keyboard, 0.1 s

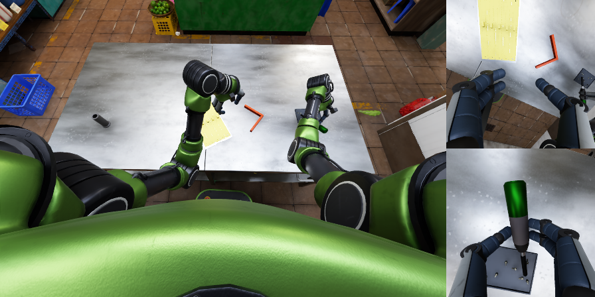R 503 744 432, 7 88 -47, -94 -9 -32, 23, tips 0 -21 144, 12 19 145, -12 19 146. L 23 527 389, 8 98 17, 88 -15 44, 50, tips 0 34 145, 12 -33 147, -12 -33 147. Base. Camera 1577, 0 93 36, 100 0 0

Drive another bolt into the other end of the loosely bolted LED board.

R> f1 w1 x15
